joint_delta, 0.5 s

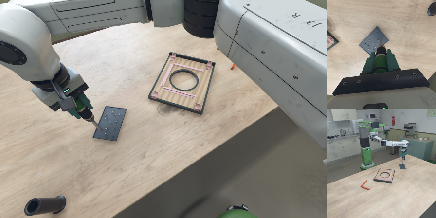R joints 14 89 -95 79 -90 84 -134, 813 253 183, 0 0 -100, -32 95 0, 31. Torso joints 407. Base. Head -31 59. Camera 500 160 553, 44 -27 -86, -52 -85 0

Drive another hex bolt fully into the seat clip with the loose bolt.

R510490489526488488523470 B500500500
